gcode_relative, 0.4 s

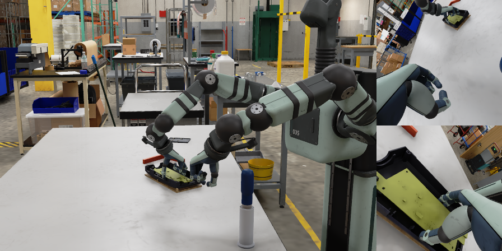R 464 -347 30, 11 -4 -99, -99 -8 -11, 62, tips 13 4 105, 20 81 105, 6 77 105, -9 35 49. L 593 167 175, 0 0 -100, -26 97 0, 1, tips 15 -30 90, 15 -50 91, 6 -36 62, -9 -34 55. Base. Camera 1120 1160 589, -42 -88 -22, -90 44 -1

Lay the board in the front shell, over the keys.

T1 G91 G1 X-0.6 Y-0.4 Z8.6 A-0.2 B-0.4 C0.2 S69.2
T1 M100 (thumb) -0.1 1.9 0.1
T1 M100 (index) -0.9 -2.4 0.1
T1 M100 (ring) 0.0 -1.3 4.2
T2 G91 G1 X0.0 Y0.0 Z0.0 A0.0 B0.0 C0.0 S0.4
